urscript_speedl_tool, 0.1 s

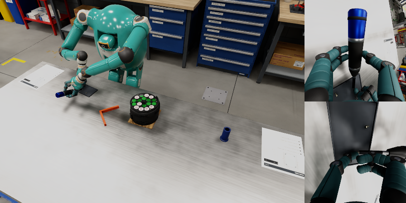R -530 987 1260, -14 95 -29, -41 -32 -85, 0, tips 0 0 146, 12 11 108, -12 11 109. L -588 934 1130, -72 70 -1, -56 -57 60, 28, tips 0 23 145, 12 -22 146, -12 -22 146. Base. Camera 1007, 0 67 74, 100 1 0

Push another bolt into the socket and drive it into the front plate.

speedl(in_tool([-0.004, -0.021, -0.046, 0.00, 0.00, 0.00]), a=5) # right
rq_move(255) # right
set_thumb([0.000, 0.000, 0.000]) # right
set_index([0.000, 0.000, 0.000]) # right
set_middle([0.000, 0.000, 0.000]) # right
speedl(in_tool([0.016, 0.003, -0.002, 0.00, 0.00, 0.00]), a=5) # left
rq_move(228) # left
set_thumb([0.000, 0.000, 0.000]) # left
set_index([0.000, 0.000, 0.000]) # left
set_middle([0.000, 0.000, 0.000]) # left
set_base([0.000, 0.000, 0.00])
